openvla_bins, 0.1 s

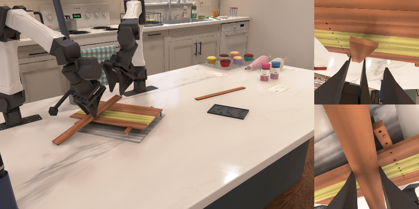R -245 35 984, 32 62 71, -78 -26 57, 34. L -157 -53 1043, -41 90 -14, 79 27 -55, 51. Camera 1209, -3 -93 -37

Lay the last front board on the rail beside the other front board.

128 123 126 128 129 128 105 143 129 124 134 110 122 161
